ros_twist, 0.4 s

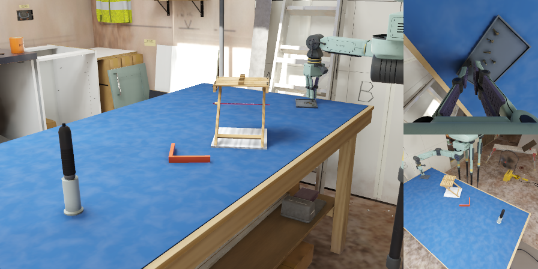R 653 -419 38, 0 0 -100, 49 87 0, 11. Base. Camera -122 1554 529, 56 -77 -32, -81 -58 -1

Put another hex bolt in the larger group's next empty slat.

twist: {linear: {x: 0.006, y: -0.001, z: -0.028}, angular: {x: -0.01, y: -0.01, z: -0.05}}
gripper: {position: 0.011}
cmd_vel: {linear: {x: 0.000, y: 0.000}, angular: {z: 0.000}}
